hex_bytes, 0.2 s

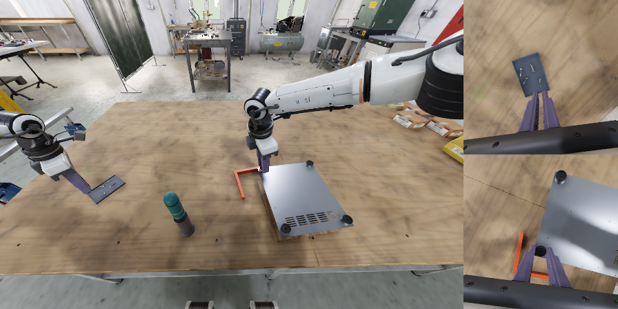R 118 437 375, 19 98 6, 26 0 -97, 26. L -519 472 302, -3 100 -4, 73 0 -68, 9. Base. Head 0 45. Camera 543, 0 71 71, 100 0 0

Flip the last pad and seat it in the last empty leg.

7F78038107FA6E5801D65800800800800800800ECA800800800800800
